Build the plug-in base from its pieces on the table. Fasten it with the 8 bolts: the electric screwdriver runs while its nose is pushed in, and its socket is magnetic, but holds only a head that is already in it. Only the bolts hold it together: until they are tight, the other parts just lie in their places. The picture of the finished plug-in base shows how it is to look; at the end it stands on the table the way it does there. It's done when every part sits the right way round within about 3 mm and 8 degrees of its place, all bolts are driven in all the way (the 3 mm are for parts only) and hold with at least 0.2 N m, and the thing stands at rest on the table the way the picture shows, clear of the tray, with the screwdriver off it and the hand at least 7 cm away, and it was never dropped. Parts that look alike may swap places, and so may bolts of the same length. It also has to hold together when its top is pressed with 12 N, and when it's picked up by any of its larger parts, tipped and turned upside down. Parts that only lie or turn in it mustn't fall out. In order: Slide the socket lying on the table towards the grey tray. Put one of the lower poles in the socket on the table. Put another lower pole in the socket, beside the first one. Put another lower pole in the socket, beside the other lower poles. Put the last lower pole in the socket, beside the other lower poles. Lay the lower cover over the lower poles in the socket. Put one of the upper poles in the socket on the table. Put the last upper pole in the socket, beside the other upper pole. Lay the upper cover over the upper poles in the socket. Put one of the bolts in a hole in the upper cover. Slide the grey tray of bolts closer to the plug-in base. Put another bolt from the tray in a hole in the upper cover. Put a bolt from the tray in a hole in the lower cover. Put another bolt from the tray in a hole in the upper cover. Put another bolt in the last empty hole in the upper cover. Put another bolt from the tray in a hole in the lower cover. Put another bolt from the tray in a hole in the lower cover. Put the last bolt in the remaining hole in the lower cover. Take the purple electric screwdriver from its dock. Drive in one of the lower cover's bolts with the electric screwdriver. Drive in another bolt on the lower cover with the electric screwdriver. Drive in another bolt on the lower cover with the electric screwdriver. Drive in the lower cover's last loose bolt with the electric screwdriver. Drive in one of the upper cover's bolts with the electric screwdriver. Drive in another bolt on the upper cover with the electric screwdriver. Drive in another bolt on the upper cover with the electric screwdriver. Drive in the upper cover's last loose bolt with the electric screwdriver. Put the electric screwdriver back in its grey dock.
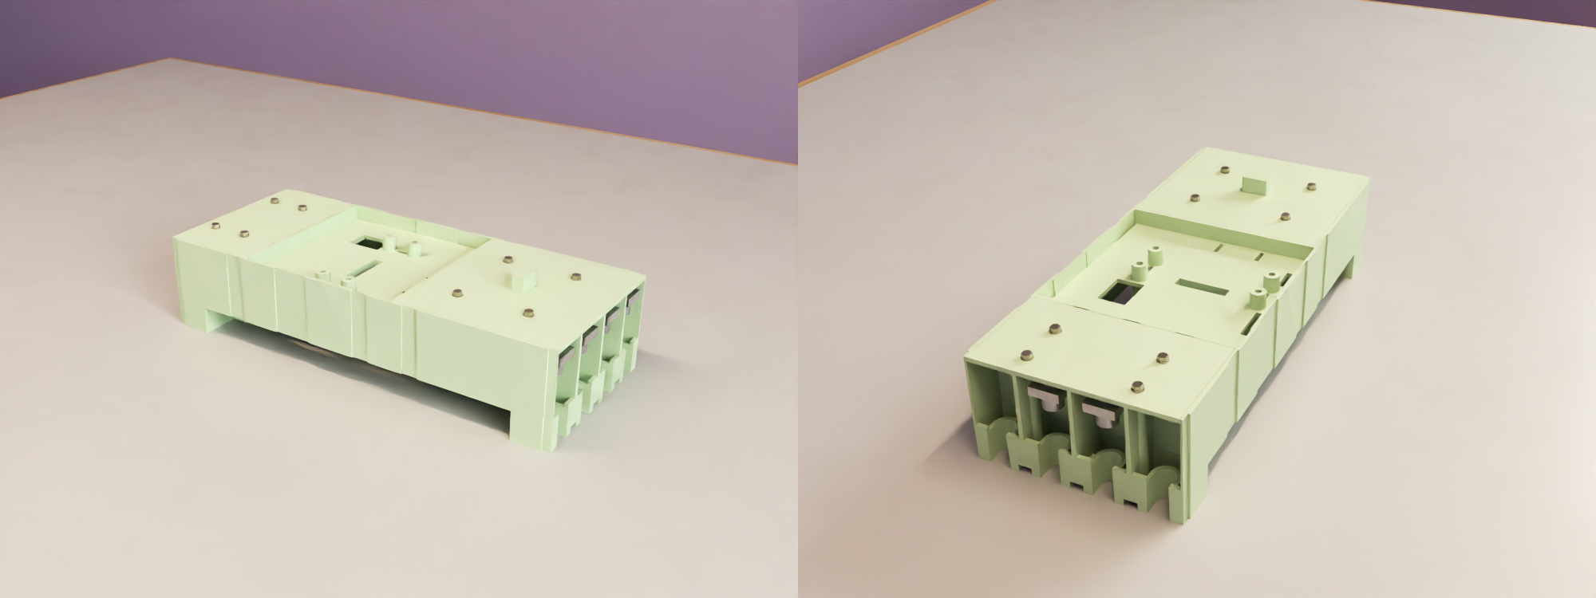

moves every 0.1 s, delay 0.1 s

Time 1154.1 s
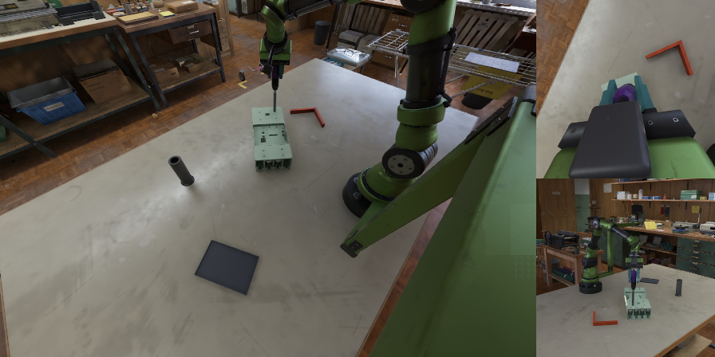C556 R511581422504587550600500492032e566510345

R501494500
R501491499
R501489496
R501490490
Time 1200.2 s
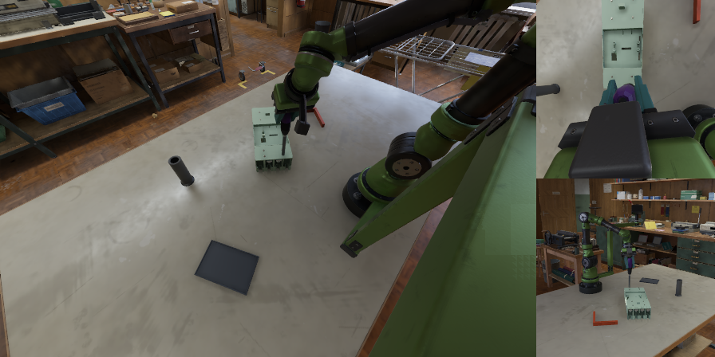C556 R516580357486587548596501527032e595503313

R501505500
R501504500500500500500
R501504500
R501505500
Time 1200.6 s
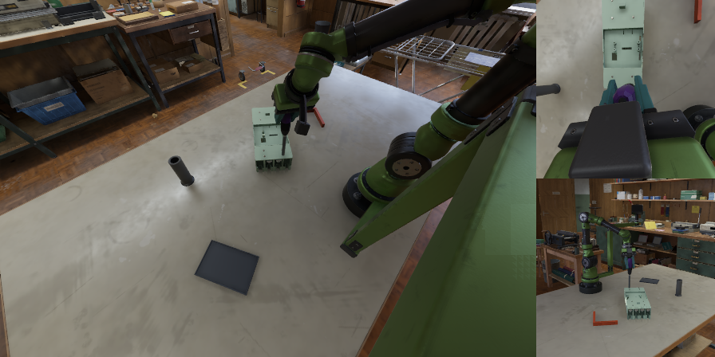C556 R516581357485587548596502527032e595503313

hold
hold
R501505500
hold
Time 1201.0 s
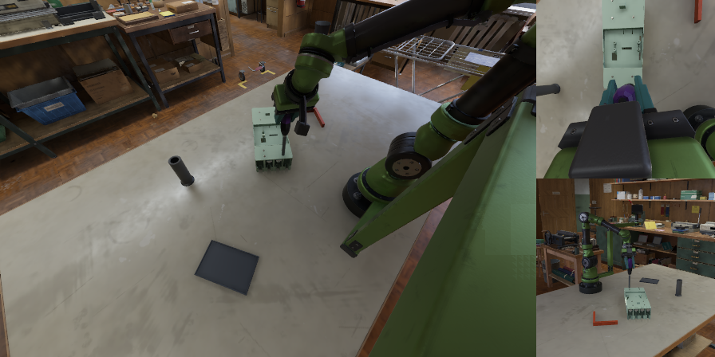C556 R516581357485587548596502527032e595503313

hold
hold
hold
hold
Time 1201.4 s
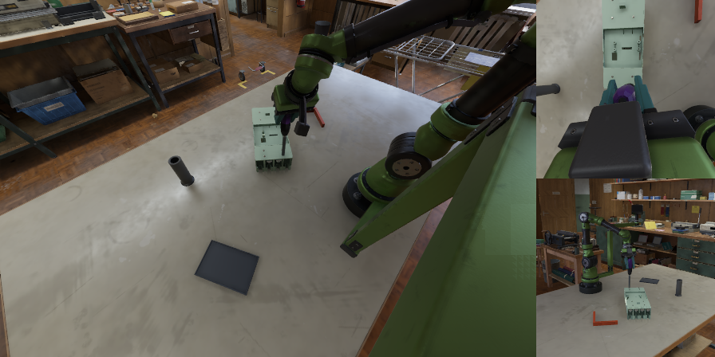C556 R516581357485586548596502527032e595503314

R501505500
hold
hold
hold
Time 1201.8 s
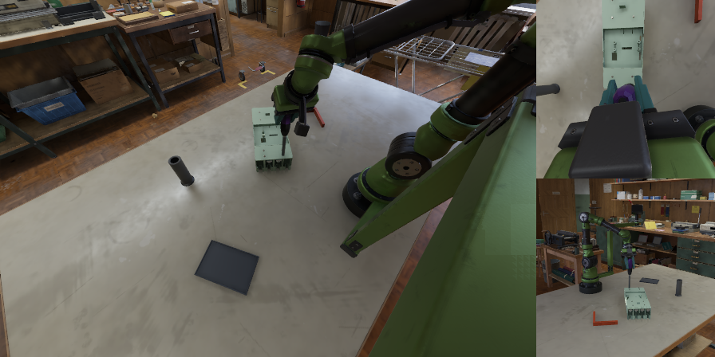C556 R515581357485586548596502527032e595503314

hold
R501505500
hold
hold
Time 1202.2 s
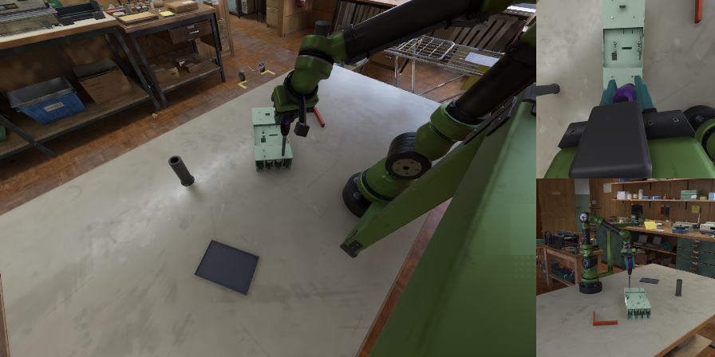C556 R515581357485586548596502527032e595503314

R501505500
hold
R502505500
hold
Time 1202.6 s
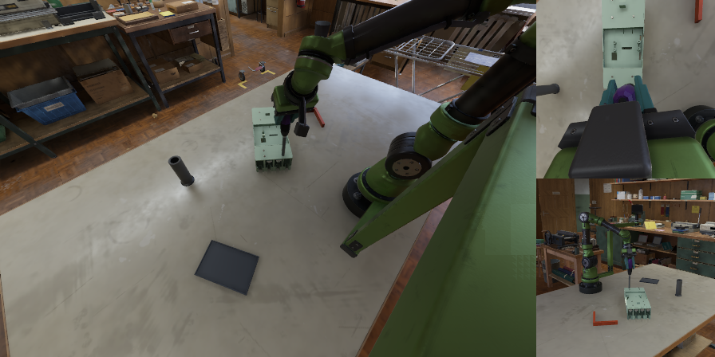C556 R515582357485586548596502527032e595503314

R502506500
R501506500
hold
hold
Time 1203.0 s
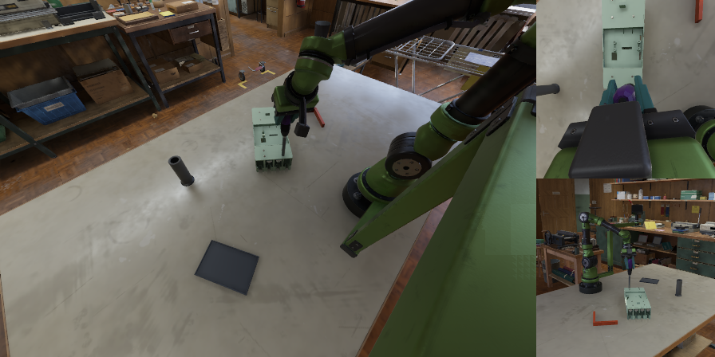C556 R516582357485586548596502527032e595503314

hold
hold
hold
hold
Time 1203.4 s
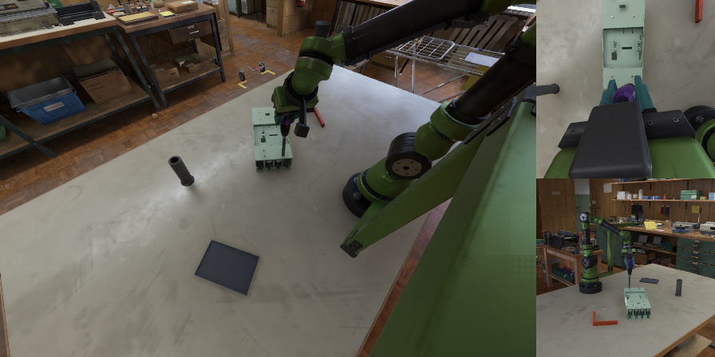C556 R515582357485586548596502527032e595503314

hold
hold
hold
hold
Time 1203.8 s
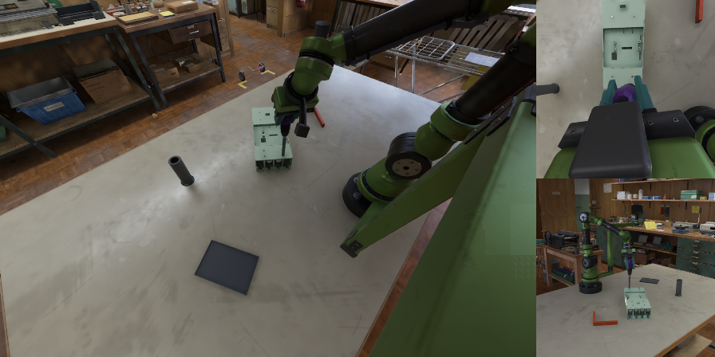C556 R516582357485586548596502527032e595503314

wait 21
R501504500
R501503500
R501502500
R501500500
R501498500
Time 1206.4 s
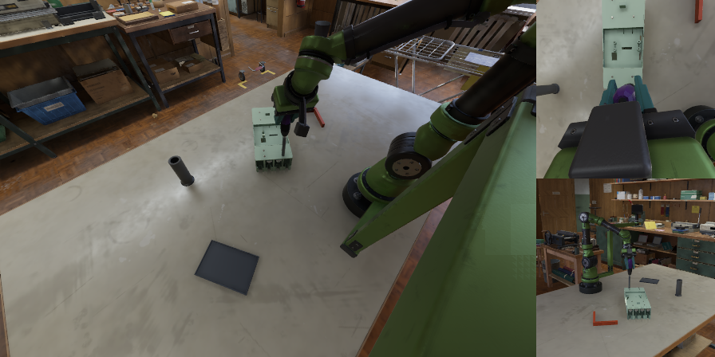C556 R515581357485586548596502527032e595503314

R501497500
R501495500
R501491499
R497489499
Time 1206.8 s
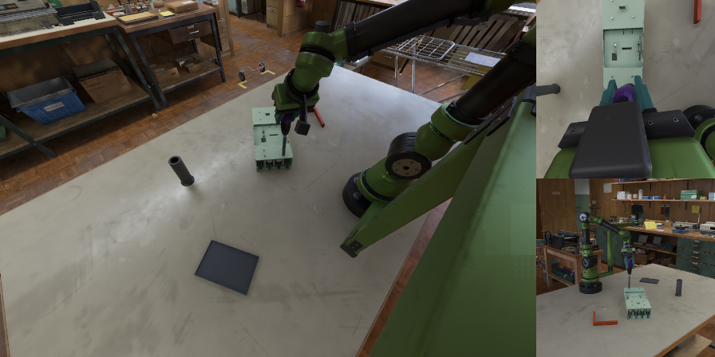C556 R516580357485587548596502527032e595503313

R492490499
R485492499
R479493499500500501500
R475495498
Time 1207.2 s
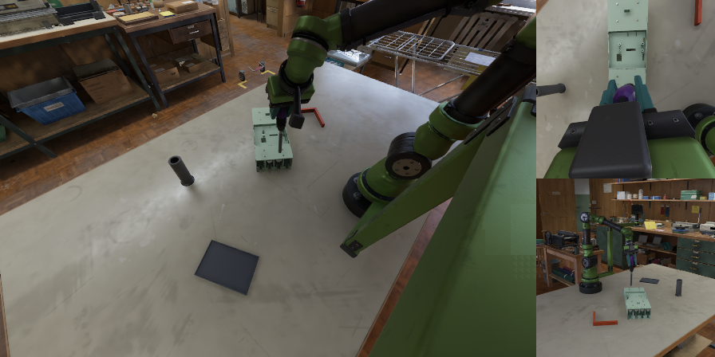C556 R511576356486587548596501527032e593503314

R474495497499500501500
R478496498
R485497499
R492498499
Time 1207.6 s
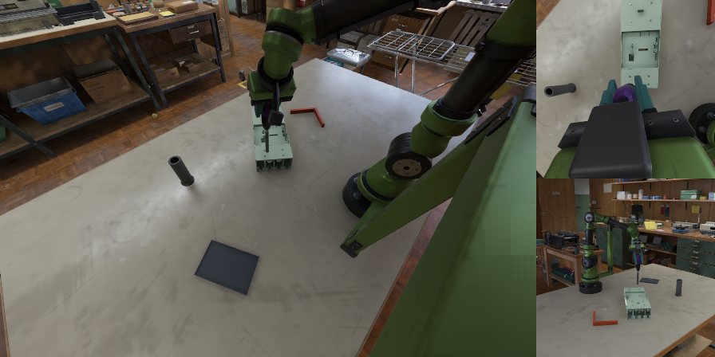C556 R501574355485587547596503526032e585503319

R497499499
R499500500
hold
hold
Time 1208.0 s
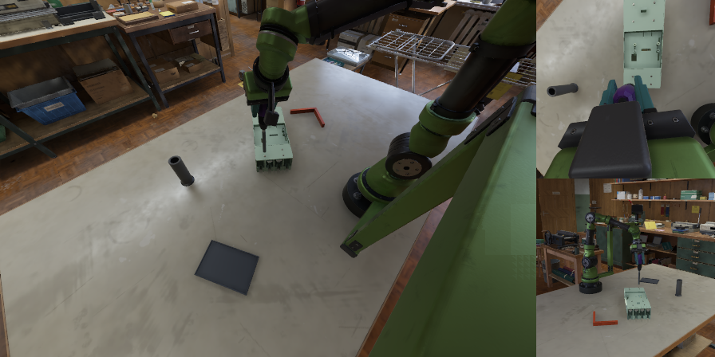C556 R500574355485587547596503527032e583503320

hold
hold
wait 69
R501502500
R501504499
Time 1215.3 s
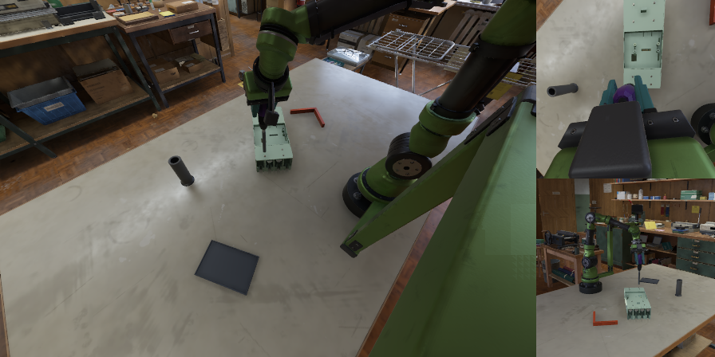C556 R500574355484587547596503527032e583503320

R501505499
R501505499
R500504500
R500504500
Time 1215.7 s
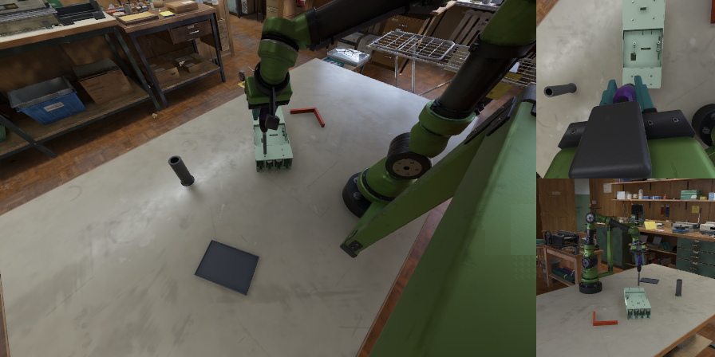C556 R500577355485587547596503526032e583503320

R500505500
R500505500
R500504500
R500503500
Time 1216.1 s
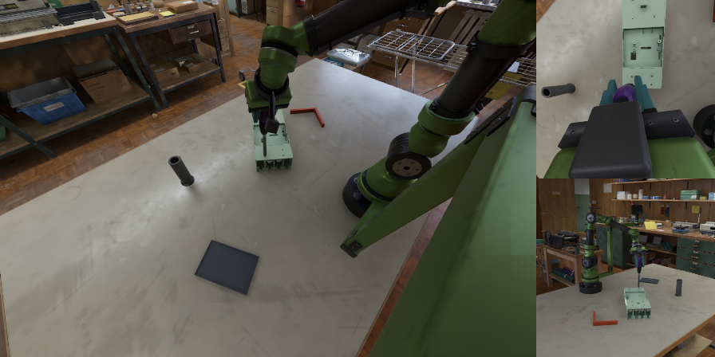C556 R500579355485587547596503526032e582503321

R500502500
R500503500
R500504500
R500505500
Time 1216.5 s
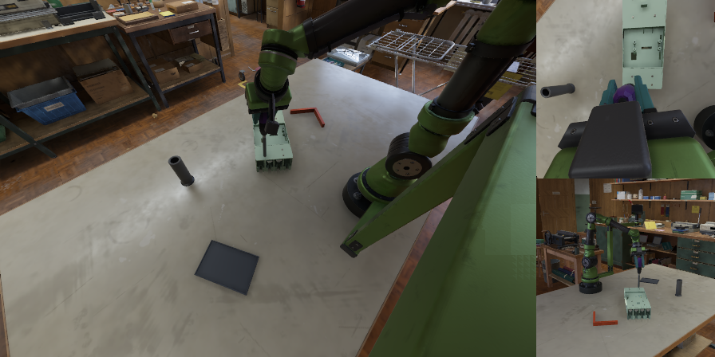C556 R500580355484587547596503527032e582503321

R500506500
R501506500
hold
R501504500
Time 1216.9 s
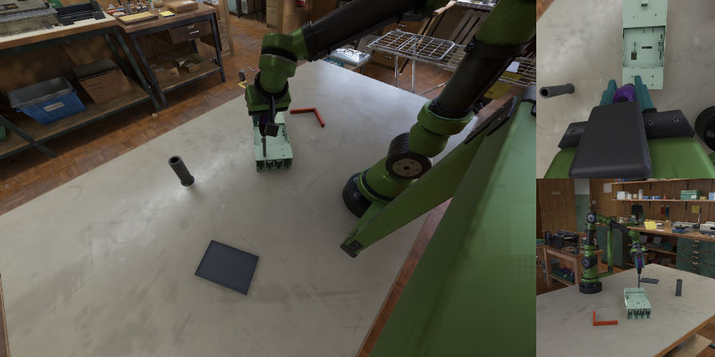C556 R500581355484587547596503527032e581503321

hold
R501504501
R501504501
hold
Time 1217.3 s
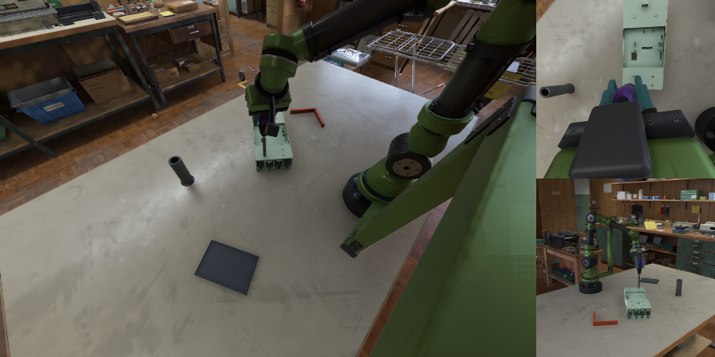C556 R500581355484587547596503527032e581503321

hold
hold
R501504500
R501505500
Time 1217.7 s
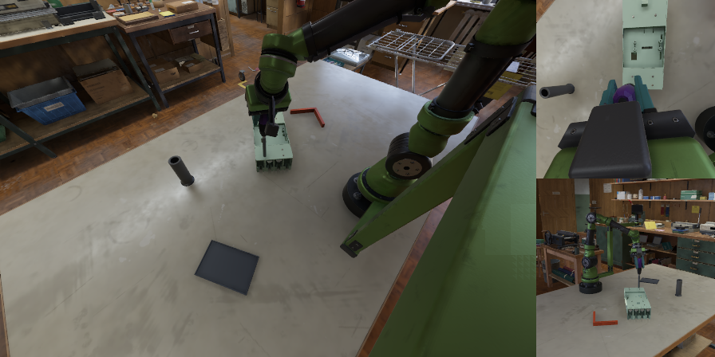C556 R500581355484587547596503527032e581503321

hold
hold
hold
R501505500
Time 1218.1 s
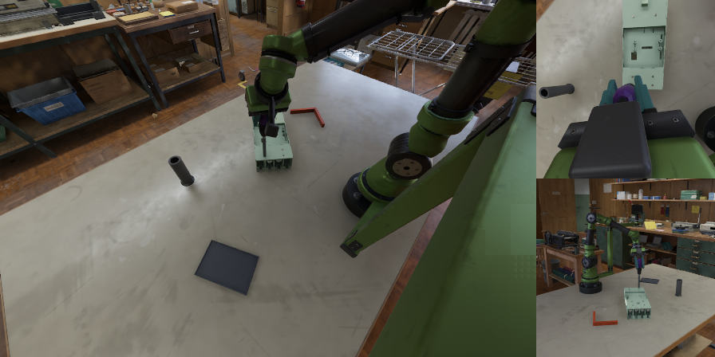C556 R500581355484587547596503527032e581503321

hold
hold
R501505500
hold
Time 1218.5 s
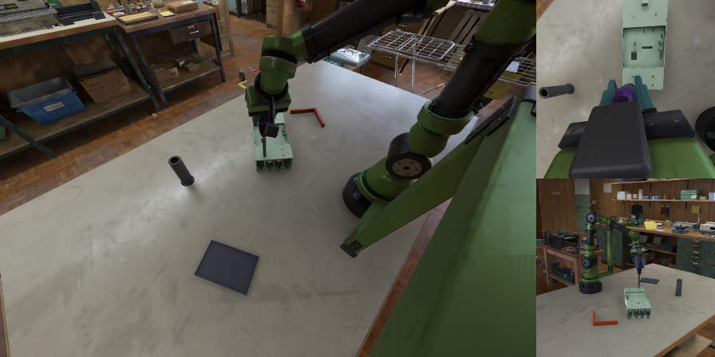C556 R500581355484587547596503527032e581503321

hold
hold
hold
hold
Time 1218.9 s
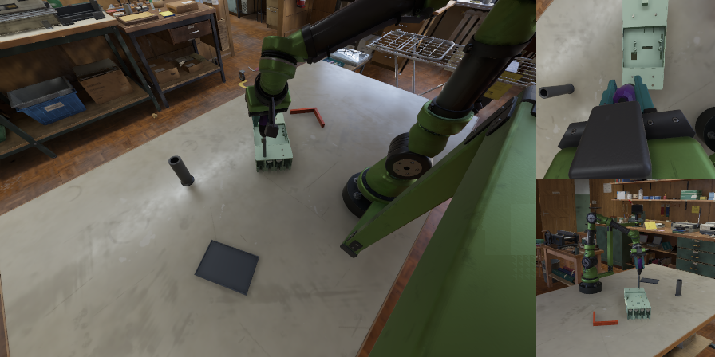C556 R500581355484587547596503527032e581503321

hold
hold
hold
R501505500
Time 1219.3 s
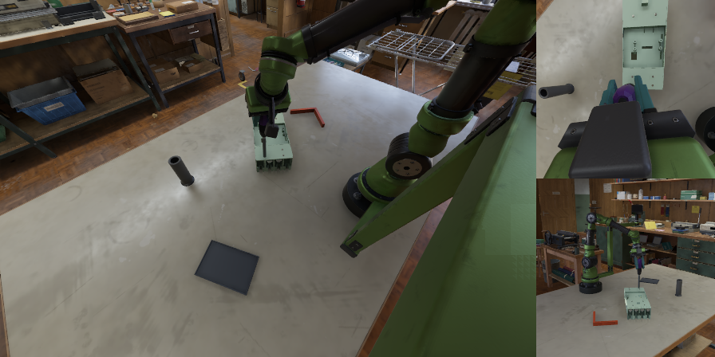C556 R500581355484587547596503527032e581503321

hold
hold
hold
hold
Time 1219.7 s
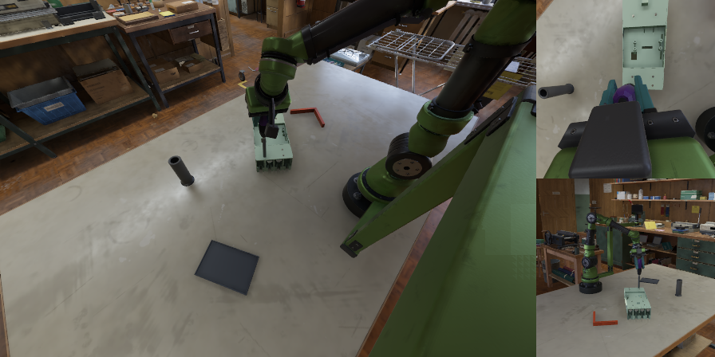C556 R500582355484587547596503527032e581503321

hold
hold
hold
hold
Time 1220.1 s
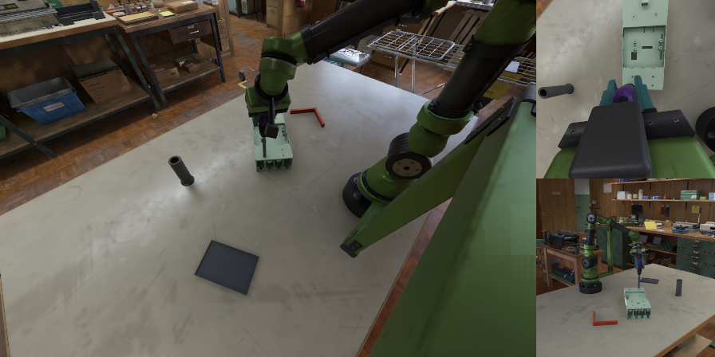C556 R500582355484587547596503527032e581503321

hold
hold
hold
hold
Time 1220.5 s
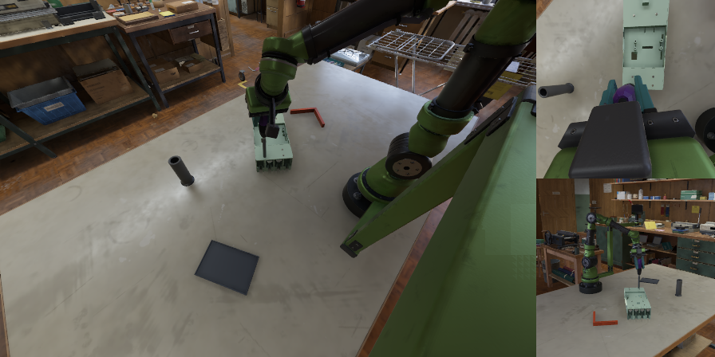C556 R500582355484587547596503527032e581503321

hold
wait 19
R501503500
R501502500
R501501500
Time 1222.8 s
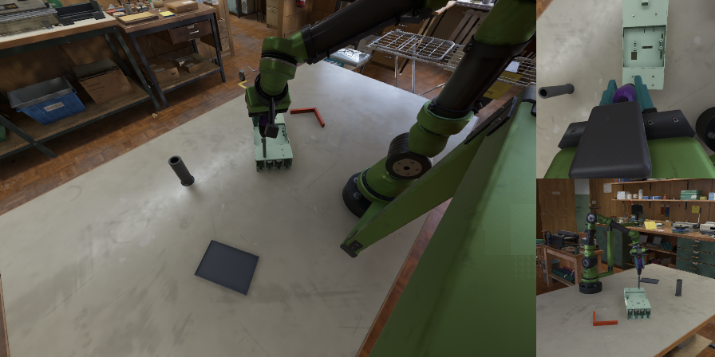C556 R500582355484587547596503527032e581503321

R501499500
R501498500
R501496500
R500493500
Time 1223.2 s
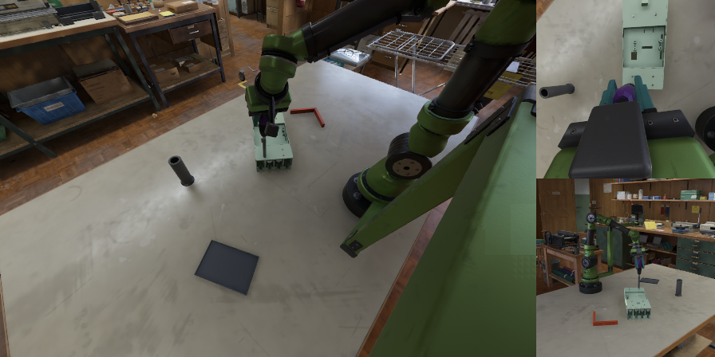C556 R500581355484587547596503527032e581503321

R499490500
R499489501
R499488504
R498488510
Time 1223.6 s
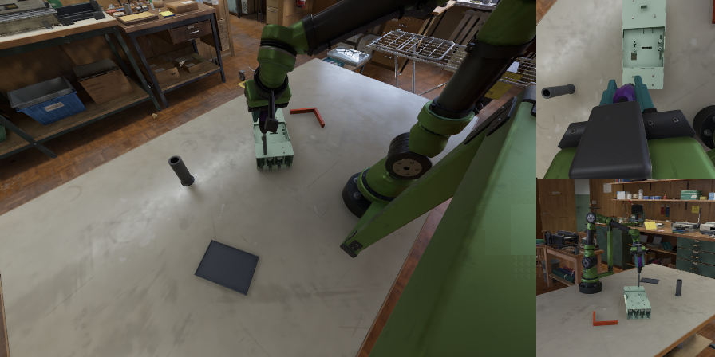C556 R500578356485587547596502527032e582503321

R498489516500500501500
R499492516
R500496510
R500498506
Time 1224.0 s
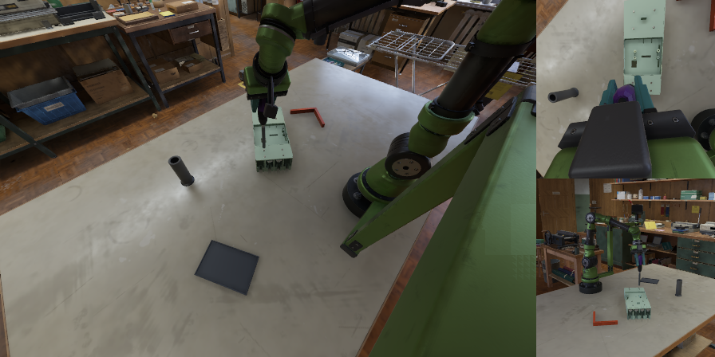C556 R499574361484587547596503527032e582503321

hold
hold
hold
hold
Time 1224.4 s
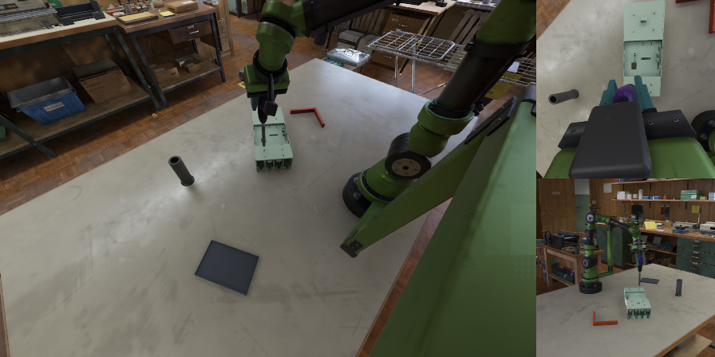C556 R499574363484587547596503527032e582503321

hold
hold
hold
hold
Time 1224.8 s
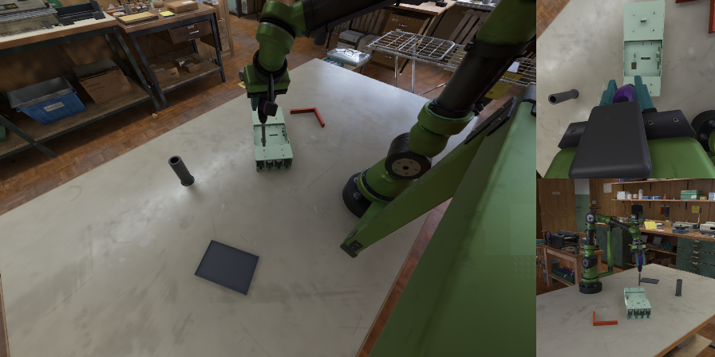C556 R499574363484587547596503527032e582503322

hold
hold
hold
hold
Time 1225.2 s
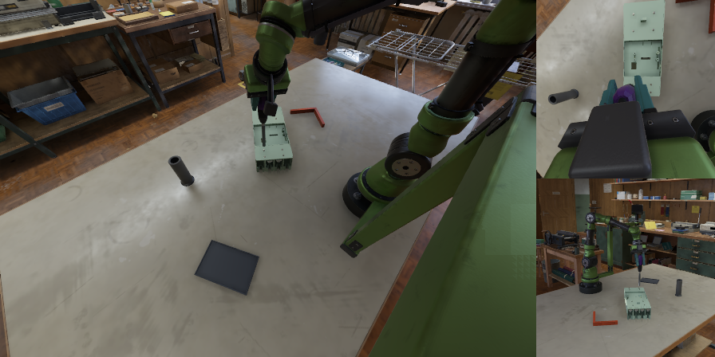C556 R499574363484587547596503527032e582503322

hold
hold
hold
hold
